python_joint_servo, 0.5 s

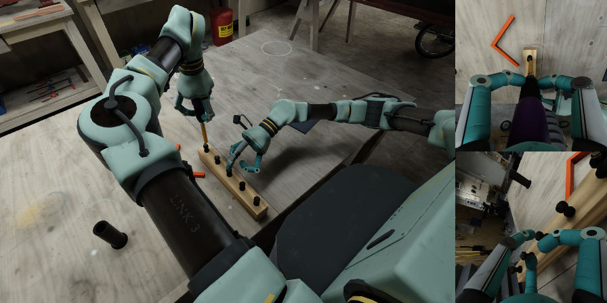R joints 48 35 -64 99 -84 51 -72, 466 24 102, -1 93 -37, 0 -37 -93, 10, tips 0 0 147, 17 10 109, -16 10 108. L joints 98 8 -92 62 -120 113 -43, 595 28 222, 0 -1 -100, 50 -87 1, 24, tips 0 19 132, 20 -6 133, -16 -11 133. Torso joints 332. Base. Camera 151 245 661, 51 -35 -78, -61 -79 -5
right.servo_j([0.831, 0.616, -1.114, 1.721, -1.465, 0.886, -1.265])
right.gripper.move(0.010)
right.move_thumb(0.000, 0.000, 0.147)
right.move_index(0.017, 0.010, 0.109)
right.move_middle(-0.016, 0.010, 0.108)
left.servo_j([1.708, 0.141, -1.604, 1.091, -2.091, 1.966, -0.744])
left.gripper.move(0.024)
left.move_thumb(0.000, 0.019, 0.132)
left.move_index(0.020, -0.006, 0.133)
left.move_middle(-0.016, -0.011, 0.133)
torso.move(0.332)
base.move(0.000, 0.000, 0.000)

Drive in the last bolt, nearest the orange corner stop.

right.move_index(0.017, 0.009, 0.109)
right.move_middle(-0.016, 0.009, 0.108)
left.servo_j([1.695, 0.176, -1.592, 1.176, -2.119, 1.931, -0.677])
left.gripper.move(0.009)
left.move_thumb(0.000, 0.010, 0.126)
left.move_index(0.005, 0.002, 0.122)
left.move_middle(-0.007, -0.006, 0.127)
